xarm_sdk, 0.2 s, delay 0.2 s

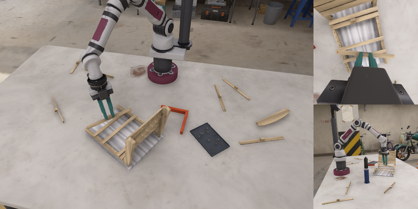R 441 -135 104, 13 16 -98, 67 -74 -4, 17. Camera 993 191 765, -69 -16 -70, -22 98 -1
arm.set_servo_cartesian([440.9, -134.9, 104.3, -177.9, -11.7, 41.5])
arm.set_gripper_position(183)

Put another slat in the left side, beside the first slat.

arm.set_servo_cartesian([472.9, -49.4, 85.2, -179.9, -14.5, 58.5])
arm.set_gripper_position(150)
